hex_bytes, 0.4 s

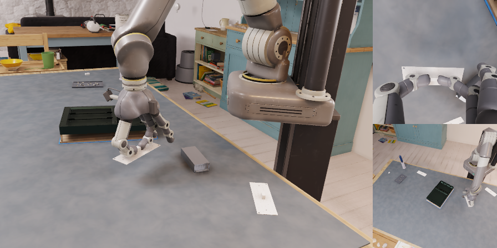R -109 417 835, 4 100 5, 55 -6 83, 14, tips 0 -22 157, 30 104 172, 0 15 160, -30 104 172. Base. Camera 490, 2 37 93, 100 -5 0

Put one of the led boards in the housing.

C579597757F57DFAE5FFF800800800800800800800800800800800800800800800
